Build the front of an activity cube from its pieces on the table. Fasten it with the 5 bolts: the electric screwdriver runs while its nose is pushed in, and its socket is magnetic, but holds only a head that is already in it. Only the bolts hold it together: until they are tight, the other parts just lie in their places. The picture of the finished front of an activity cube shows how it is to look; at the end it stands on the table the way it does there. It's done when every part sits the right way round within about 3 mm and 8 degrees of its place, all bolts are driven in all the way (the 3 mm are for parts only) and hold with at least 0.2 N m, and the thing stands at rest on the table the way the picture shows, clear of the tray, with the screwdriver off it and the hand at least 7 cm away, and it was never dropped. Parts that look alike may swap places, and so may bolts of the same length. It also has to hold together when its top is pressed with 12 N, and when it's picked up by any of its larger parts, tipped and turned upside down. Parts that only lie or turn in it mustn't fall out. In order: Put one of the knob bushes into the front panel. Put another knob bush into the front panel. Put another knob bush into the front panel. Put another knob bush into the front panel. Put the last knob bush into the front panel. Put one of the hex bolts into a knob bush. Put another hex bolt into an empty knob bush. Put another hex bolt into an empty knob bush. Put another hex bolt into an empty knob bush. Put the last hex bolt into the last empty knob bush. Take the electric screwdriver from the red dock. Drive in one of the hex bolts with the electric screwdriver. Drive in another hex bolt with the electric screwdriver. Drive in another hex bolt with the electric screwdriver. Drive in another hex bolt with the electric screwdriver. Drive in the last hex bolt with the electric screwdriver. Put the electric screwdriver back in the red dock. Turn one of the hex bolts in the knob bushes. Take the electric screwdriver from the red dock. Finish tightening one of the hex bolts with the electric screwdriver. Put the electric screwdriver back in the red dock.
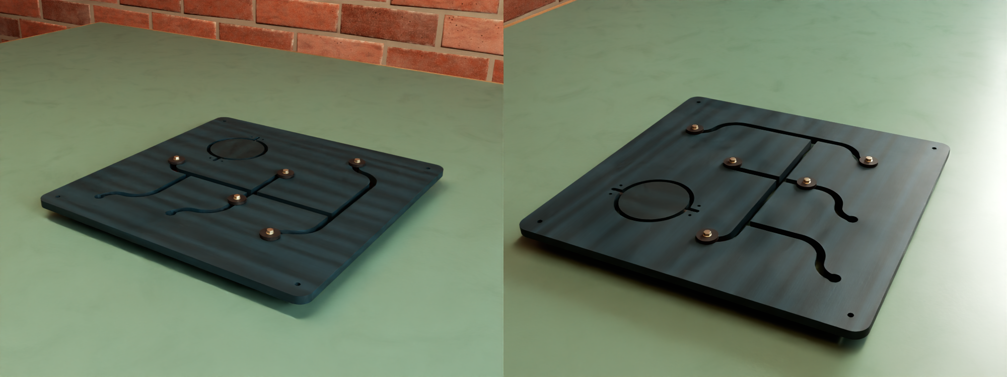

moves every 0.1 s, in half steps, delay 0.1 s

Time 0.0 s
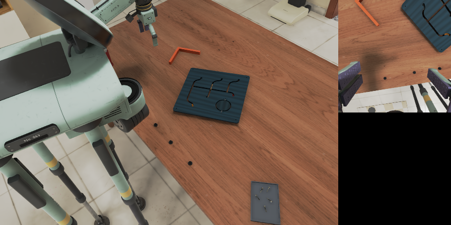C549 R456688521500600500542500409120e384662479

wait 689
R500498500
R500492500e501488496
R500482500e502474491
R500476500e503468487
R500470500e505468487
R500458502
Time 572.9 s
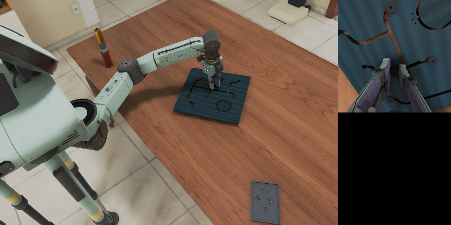C549 R524743496505600501431504428017e434702483

R500506500500500500509
hold
hold
hold
hold
hold
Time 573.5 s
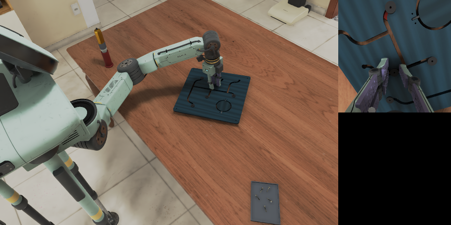C549 R524743496505600500431504428025e434702483

hold
hold
hold
hold
hold
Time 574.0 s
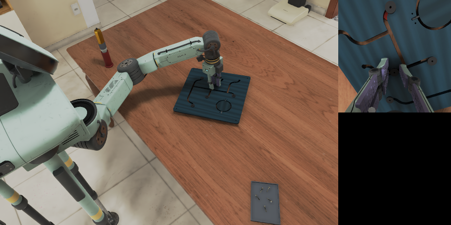C549 R524743496505600500431504428025e434702483

hold
hold
hold
hold
hold
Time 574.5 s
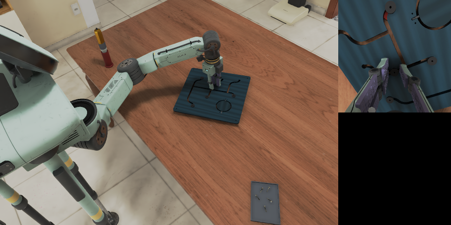C549 R524743496505600500431504428025e434702483

hold
hold
hold
hold
hold
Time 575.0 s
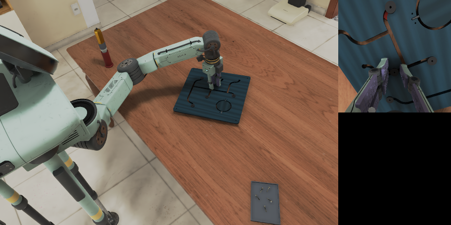C549 R524743496505600500431504428025e434702483

hold
hold
hold
hold
hold
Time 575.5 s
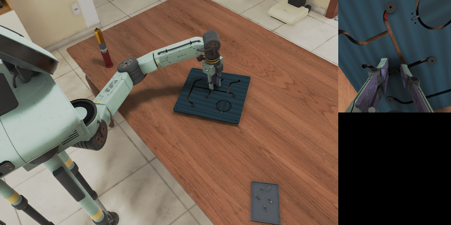C549 R524743496505600500431504428026e434702483

hold
hold
hold
hold
hold
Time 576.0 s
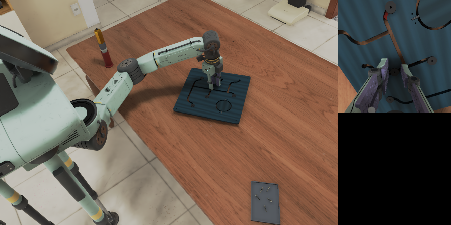C549 R524743496505600500431504428026e434702483

hold
hold
hold
hold
hold
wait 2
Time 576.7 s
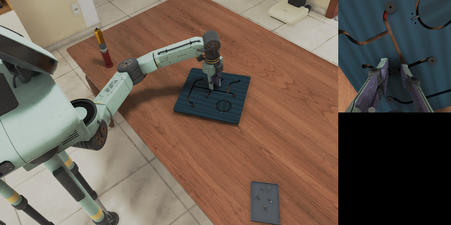C549 R524743496505600500431504428026e434702483

hold
hold
hold
hold
hold
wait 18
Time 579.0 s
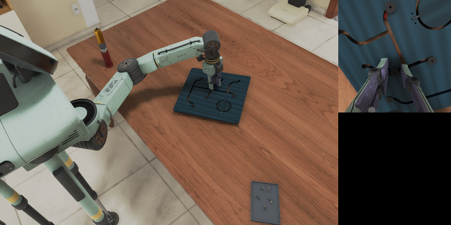C549 R524743496505600500431504428026e434702483

hold
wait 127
R500504502
R500494502
R502482500
R503470487
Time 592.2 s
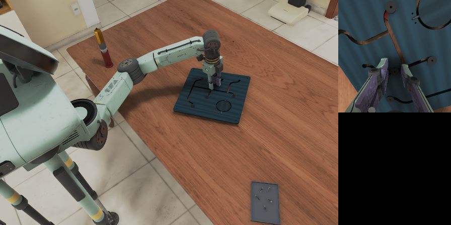C549 R524742496505600500431504428026e434702483

R506466472502502500489
R514474444e508466498
R520482416500502502500
R521492405498502502500e523486493
R525500402e526484490
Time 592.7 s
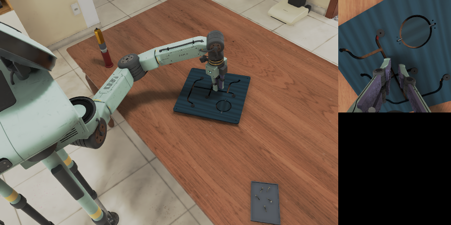C549 R528735482505600501430504429015e436696483

R527498404498502500500e530470489
R526494400500504500500
R524502398
R525500402498502502500e544496478
R522500399498504502500
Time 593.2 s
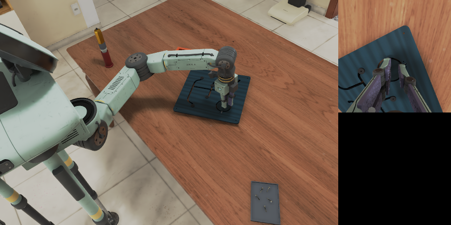C549 R534735456504600501428504431015e445693479

R521498403
R521500403498502500500e548498468
R524500400498502500500
R525500402500504500500
R526502398e557496454
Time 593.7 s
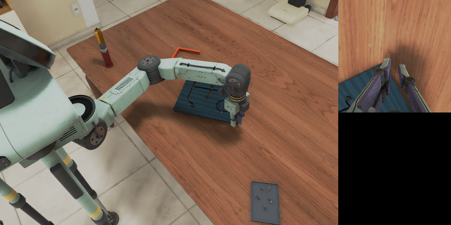C549 R541735427503600501426502433015e461692468

R528498397500502500500
R526498400498502502500
R525498402e553494443
R525502404500502500500
R527500402500504500500
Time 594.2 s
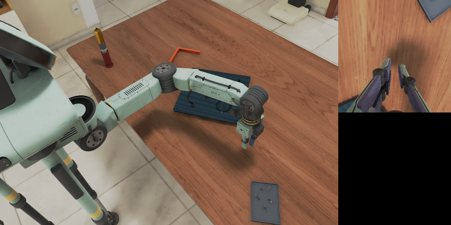C549 R547734403501600501425501434015e474690456

R525500396
R525498396e544490424
R524498398500504500500
R526500398
R526506400
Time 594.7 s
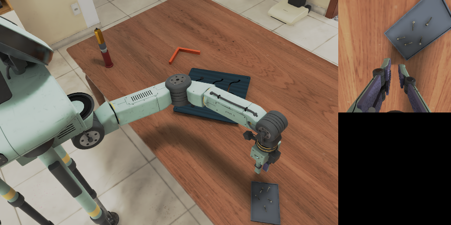C549 R555735372500600501423500437015e489688432

R524512408498502498500
R519522422
R512536446500502500500
R506540472
R502526491
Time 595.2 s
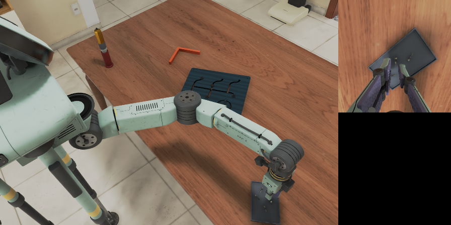C549 R559740355499600501422500438015e493690416

R500510498
hold
hold
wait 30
R500504500500500500496
R500516500
